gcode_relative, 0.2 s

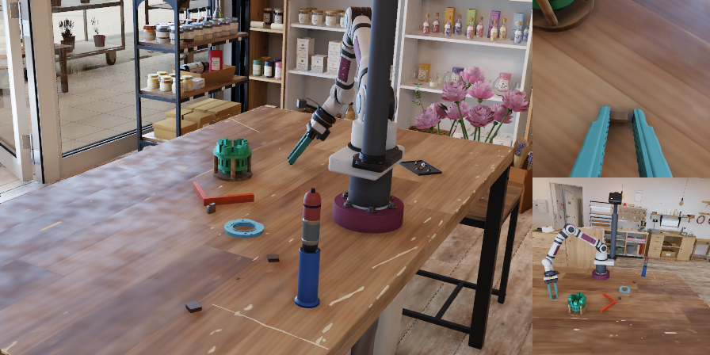R 360 -278 18, 49 30 -82, 51 -86 0, 24. Camera -580 1514 665, 47 -82 -33, -86 -51 3

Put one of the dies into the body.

G91 G1 X0.0 Y0.0 Z0.0 A0.0 B0.0 C0.0 S0.3
